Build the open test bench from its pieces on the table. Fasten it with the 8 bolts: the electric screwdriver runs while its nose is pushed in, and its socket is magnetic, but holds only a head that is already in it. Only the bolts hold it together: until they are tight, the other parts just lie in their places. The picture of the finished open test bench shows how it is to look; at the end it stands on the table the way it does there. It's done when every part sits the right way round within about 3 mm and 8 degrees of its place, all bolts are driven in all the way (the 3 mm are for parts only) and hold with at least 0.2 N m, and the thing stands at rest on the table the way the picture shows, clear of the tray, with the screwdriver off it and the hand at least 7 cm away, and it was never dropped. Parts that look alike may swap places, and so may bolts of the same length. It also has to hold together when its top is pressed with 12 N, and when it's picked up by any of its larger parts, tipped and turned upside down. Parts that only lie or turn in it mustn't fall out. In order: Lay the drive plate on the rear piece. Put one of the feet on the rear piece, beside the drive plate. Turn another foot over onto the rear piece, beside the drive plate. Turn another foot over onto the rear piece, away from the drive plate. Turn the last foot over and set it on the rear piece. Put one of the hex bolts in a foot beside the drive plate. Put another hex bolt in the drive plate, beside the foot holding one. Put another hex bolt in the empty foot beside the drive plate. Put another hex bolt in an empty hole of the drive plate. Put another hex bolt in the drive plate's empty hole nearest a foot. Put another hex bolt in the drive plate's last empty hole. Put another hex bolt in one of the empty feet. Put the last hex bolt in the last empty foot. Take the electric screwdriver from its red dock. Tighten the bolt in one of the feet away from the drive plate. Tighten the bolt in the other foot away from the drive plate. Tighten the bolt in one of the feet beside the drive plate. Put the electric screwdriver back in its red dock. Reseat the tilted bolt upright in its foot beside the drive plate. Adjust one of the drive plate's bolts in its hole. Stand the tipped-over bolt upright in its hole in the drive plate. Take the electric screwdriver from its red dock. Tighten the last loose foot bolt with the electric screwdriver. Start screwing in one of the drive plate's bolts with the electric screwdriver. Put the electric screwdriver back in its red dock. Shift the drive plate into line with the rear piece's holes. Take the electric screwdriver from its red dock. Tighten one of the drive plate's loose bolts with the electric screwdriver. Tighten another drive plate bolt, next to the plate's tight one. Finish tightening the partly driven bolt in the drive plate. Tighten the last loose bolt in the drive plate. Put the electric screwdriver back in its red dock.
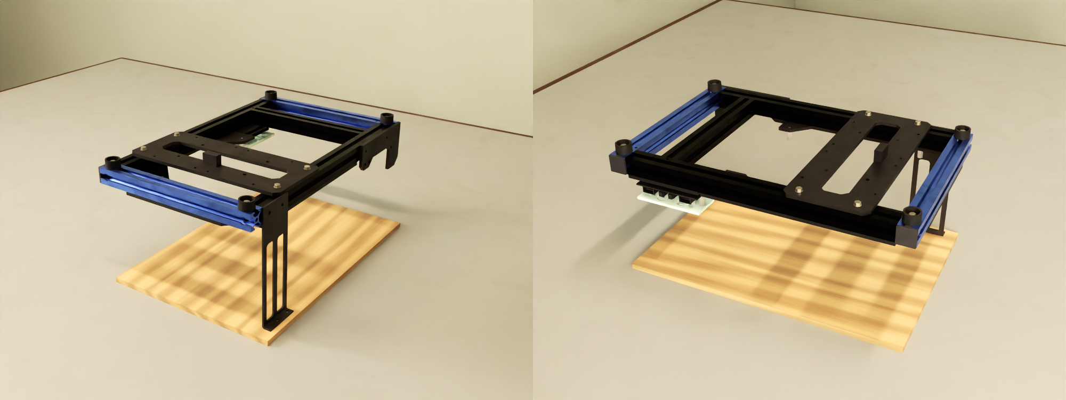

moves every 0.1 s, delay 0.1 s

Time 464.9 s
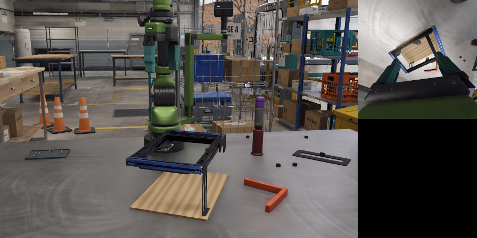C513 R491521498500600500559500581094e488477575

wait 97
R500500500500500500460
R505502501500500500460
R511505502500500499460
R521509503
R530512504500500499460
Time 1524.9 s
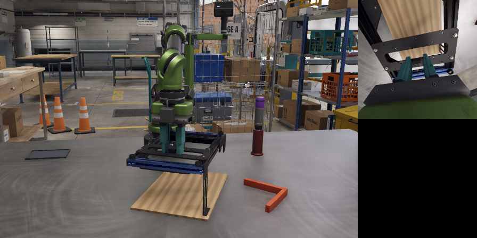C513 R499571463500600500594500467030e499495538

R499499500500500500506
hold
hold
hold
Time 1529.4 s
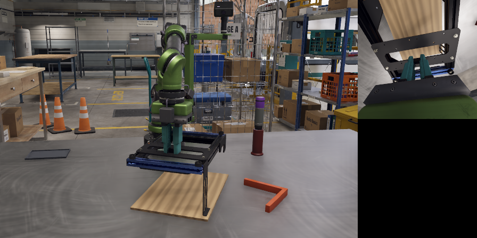C513 R499571463501600501594500467017e499495538

R500500500500500501500
R500499500
R500498500500501502500
R500497500
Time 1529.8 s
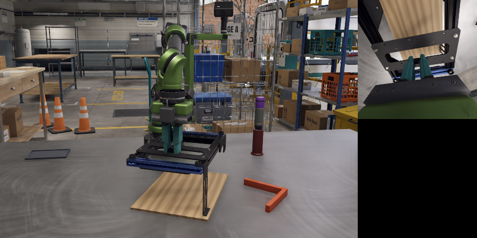C513 R499571463499600500594501467017e499495538

R500497500501500502500
R500497500
R500498500500500501500
hold
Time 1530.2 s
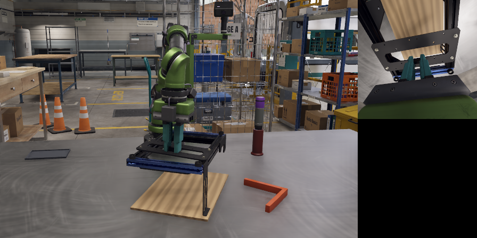C513 R499570463496600501594504467017e501496538

hold
hold
hold
hold
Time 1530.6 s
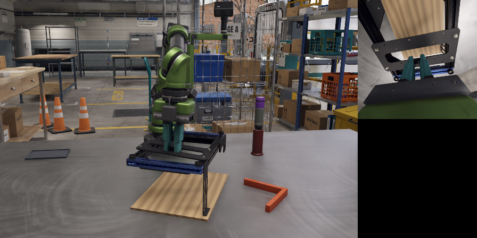C513 R499570463496600501594504467017e501496538

hold
hold
hold
hold
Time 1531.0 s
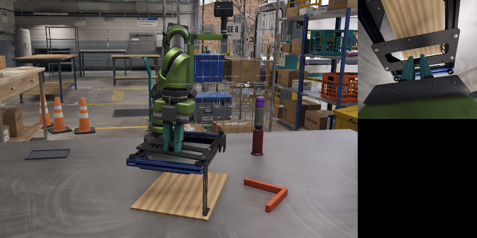C513 R499570463496600501594504467017e501496538

hold
hold
hold
hold
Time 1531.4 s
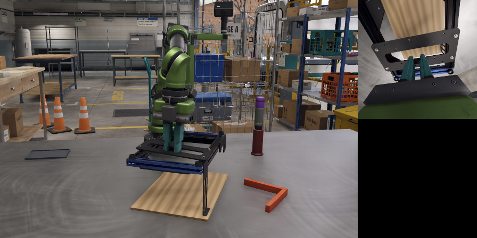C513 R499570463496600501594504467017e501496538

hold
hold
hold
hold
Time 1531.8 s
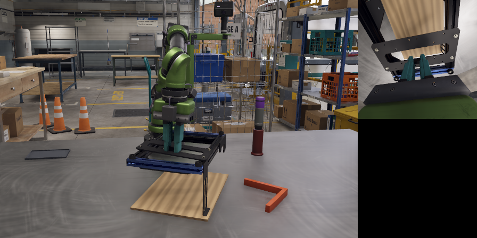C513 R499570463496600501594504467017e501496538

hold
hold
hold
hold
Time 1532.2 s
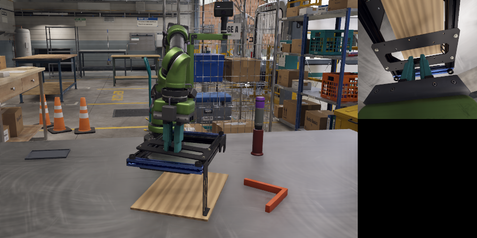C513 R499570463496600501594504467017e501496538

hold
hold
hold
hold
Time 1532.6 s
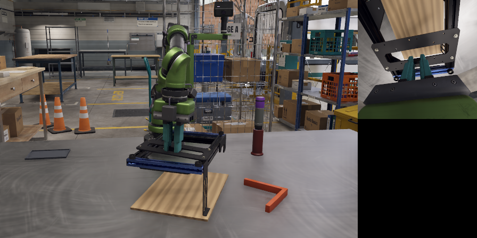C513 R499570463496600501594504467017e501496538

hold
hold
hold
hold
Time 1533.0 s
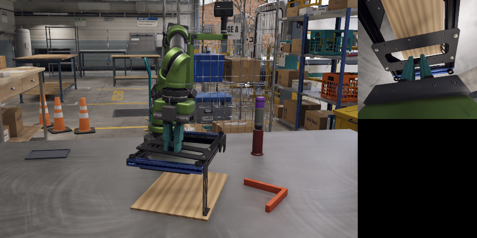C513 R499570463496600501594504467017e501496538

hold
hold
hold
hold
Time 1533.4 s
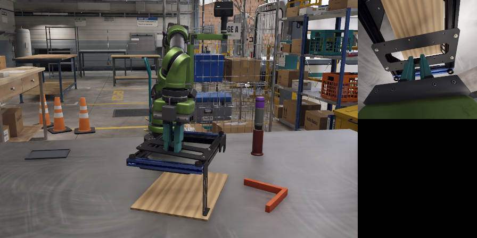C513 R499570463496600501594504467017e501496538

hold
hold
hold
hold
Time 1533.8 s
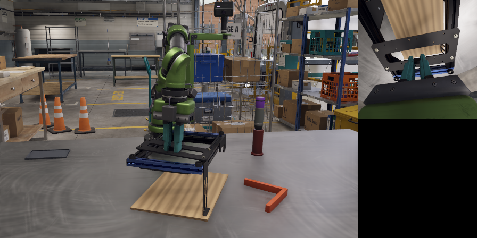C513 R499570463496600501594504467017e501496538

hold
hold
hold
hold
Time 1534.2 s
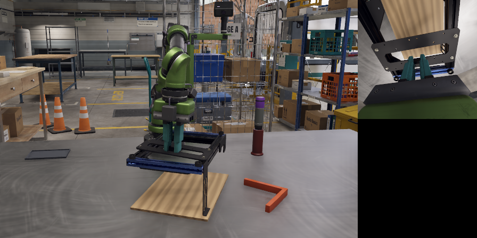C513 R499570463496600501594504467017e501496538

hold
hold
hold
hold
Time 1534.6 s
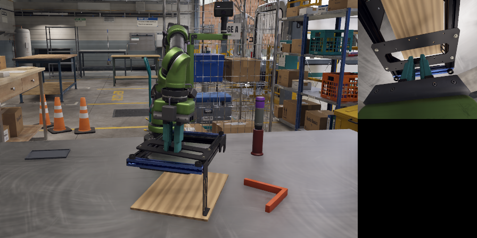C513 R499570463496600501594504467017e501496538

hold
hold
hold
hold
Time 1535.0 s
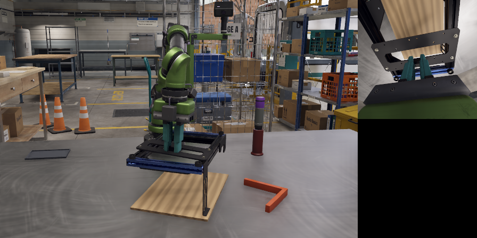C513 R499570463496600501594504467017e501496538

hold
hold
hold
hold
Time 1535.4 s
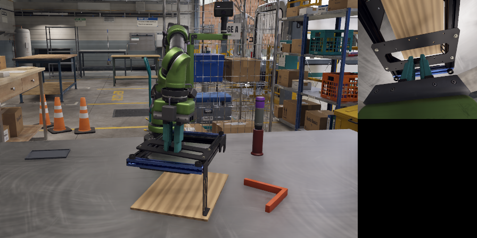C513 R499570463496600501594504467017e501496538

hold
hold
hold
hold
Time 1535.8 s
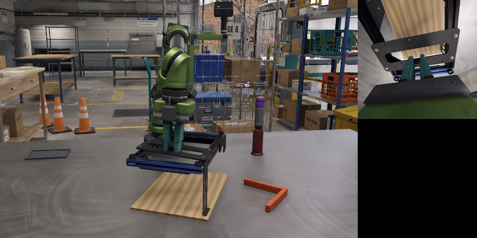C513 R499570463496600501594504467017e501496538

hold
hold
hold
hold
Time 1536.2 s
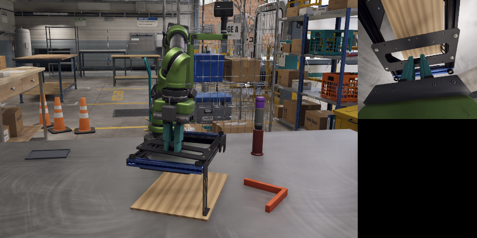C513 R499570463496600501594504467017e501496538

hold
hold
hold
hold
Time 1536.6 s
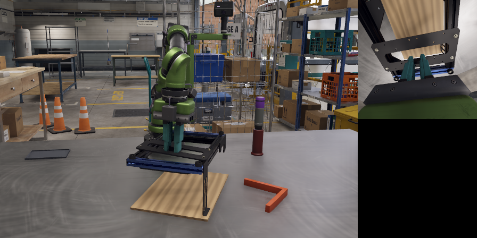C513 R499570463496600501594504467017e501496538

hold
R500499500500499500500
R500499499500498500500
R499500499501498500500
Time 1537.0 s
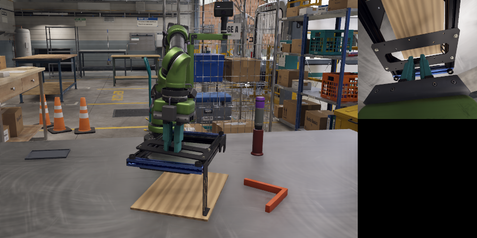C513 R499570463495600501594505468017e501496538

R500500500501498499500
R500500500
R500499499500499500500
hold
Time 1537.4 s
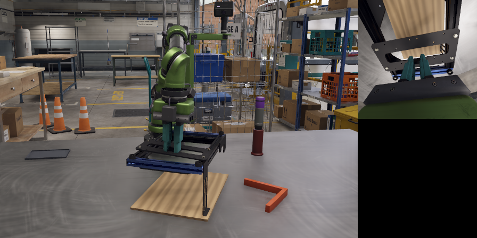C513 R499570462496600502595504470017e500496538

hold
hold
hold
hold
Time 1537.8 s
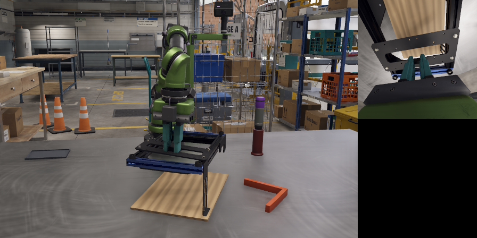C513 R499570462496600501595505470017e500496537

hold
hold
hold
hold
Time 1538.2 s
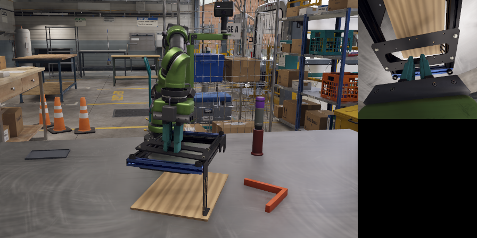C513 R499570462496600501595505470017e500496537

hold
hold
hold
hold
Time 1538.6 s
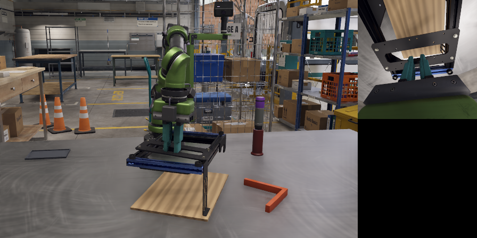C513 R499570462496600501595505470017e500496537

hold
hold
hold
hold
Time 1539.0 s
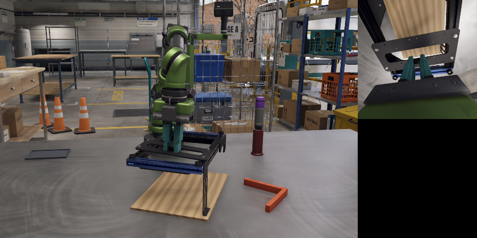C513 R499570462496600501595505470017e500496537

hold
hold
hold
hold
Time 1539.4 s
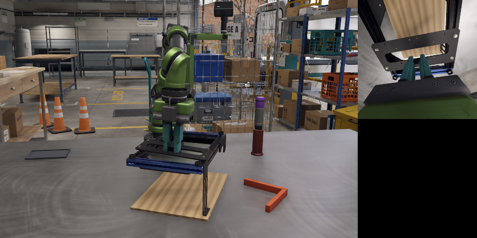C513 R499570462496600501595505470017e500496537

hold
hold
hold
hold
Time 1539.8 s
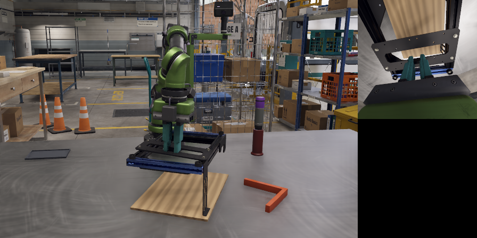C513 R499570462496600501595505470017e500496537

hold
hold
hold
hold
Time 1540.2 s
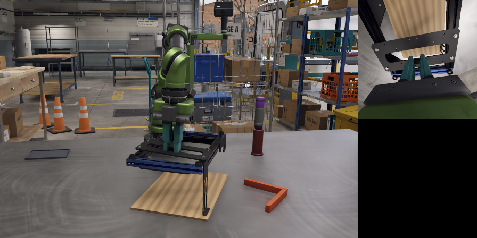C513 R499570462496600501595505470017e500496537

hold
hold
hold
hold
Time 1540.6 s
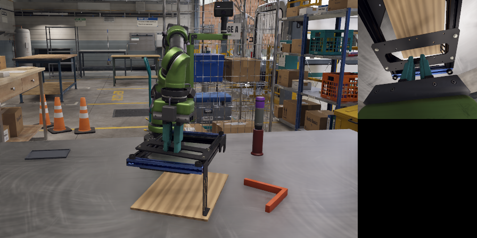C513 R499570462496600501595505470017e500496537

hold
hold
hold
hold
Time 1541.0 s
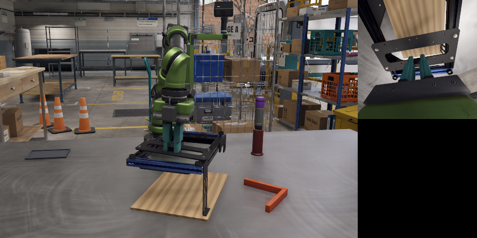C513 R499570462496600501595505470017e500496537

hold
hold
hold
hold
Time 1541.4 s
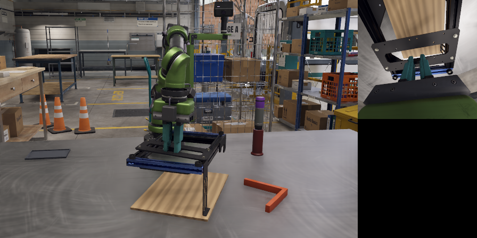C513 R499570462496600501595505470017e500496537

hold
hold
hold
hold
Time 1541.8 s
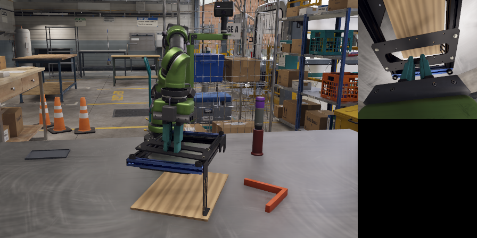C513 R499570462496600501595505470017e500496537

hold
hold
hold
hold
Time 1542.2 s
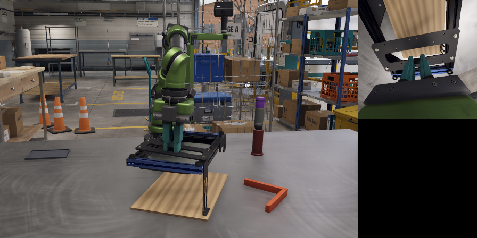C513 R499570462496600501595505470017e500496537

hold
hold
hold
hold
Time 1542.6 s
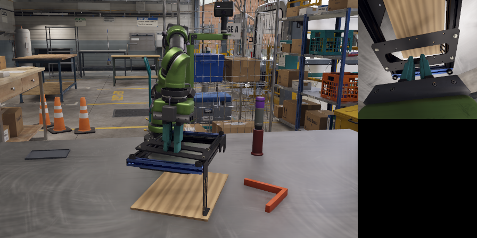C513 R499570462496600501595505470017e500496537

hold
hold
hold
hold
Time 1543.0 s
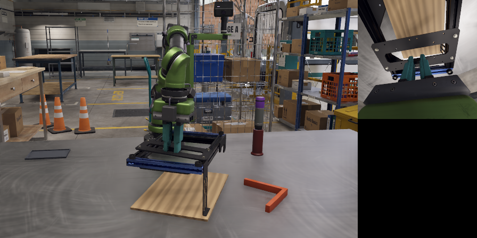C513 R499570462496600501595505470017e500496537

hold
hold
hold
R499500499500499500500
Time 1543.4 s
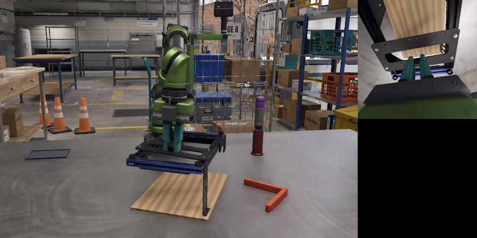C513 R499570462496600501595505470017e500496537

hold
R500500500500499499500
R500501500
R499501500499500499500
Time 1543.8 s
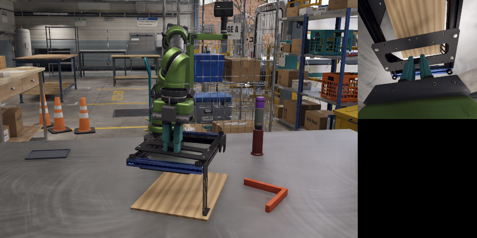C513 R498570462496600501596504472017e500496537

R499502500499500498500
hold
R500501500500500499500
R500502500500501499500
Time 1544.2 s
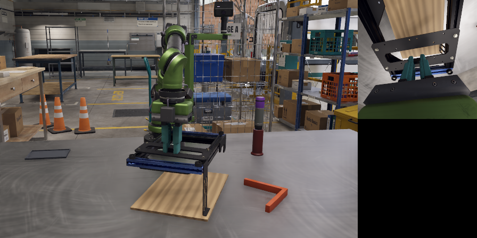C513 R498571462499600500596502472017e499496538

hold
R500501501500500499500
R500502501
hold
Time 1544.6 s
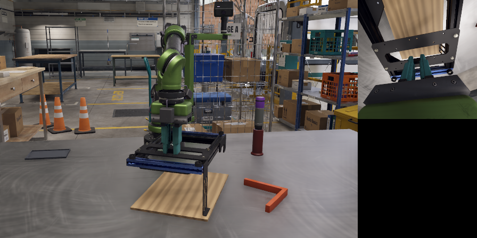C513 R498571462500600500596500471017e499496538

hold
hold
hold
hold
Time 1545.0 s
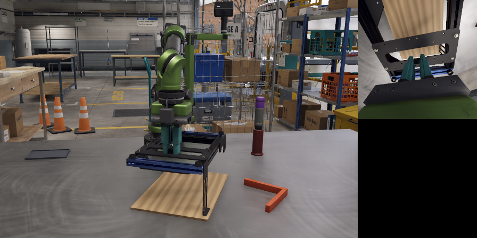C513 R498571462500600500596500471017e499496538

hold
hold
hold
hold
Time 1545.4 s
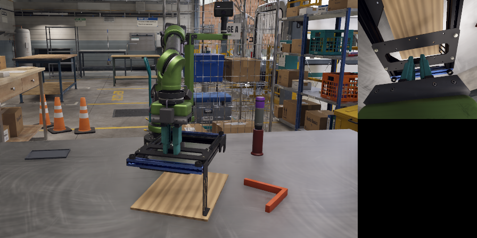C513 R498571462500600500596500471017e499496538

hold
hold
hold
hold
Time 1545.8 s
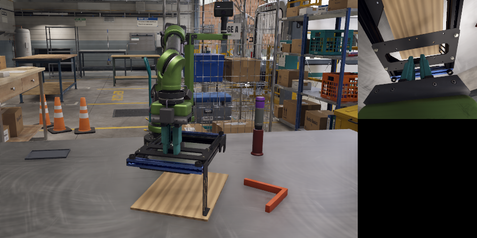C513 R498571462500600500596500471017e499496538

hold
hold
hold
hold
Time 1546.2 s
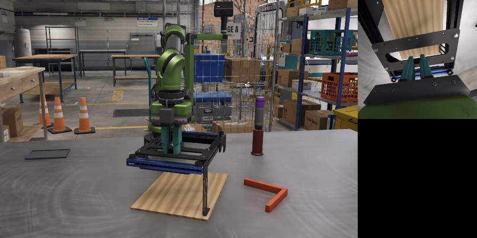C513 R498571462500600500596500471017e499496538

hold
hold
hold
hold
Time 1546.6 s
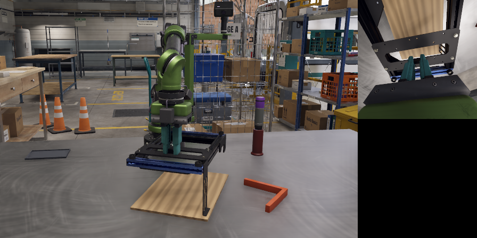C513 R498571462500600500596500471017e499496538

hold
hold
hold
hold
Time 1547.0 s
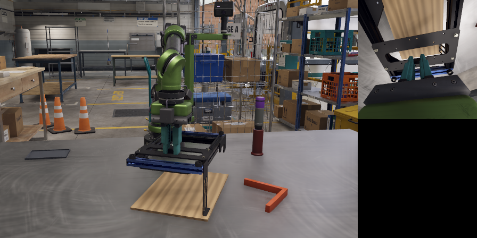C513 R498571462500600500596500471017e499496538

hold
hold
hold
hold
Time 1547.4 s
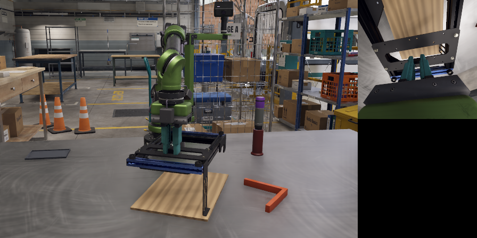C513 R498571462500600500596500471017e499496538

hold
hold
hold
hold
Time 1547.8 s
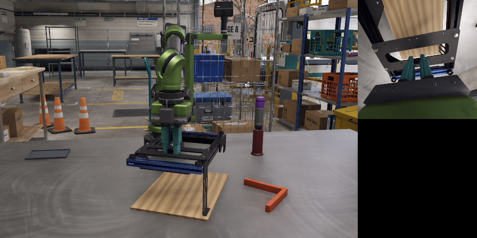C513 R498571462500600500596500471017e499496538

hold
hold
hold
hold
hold
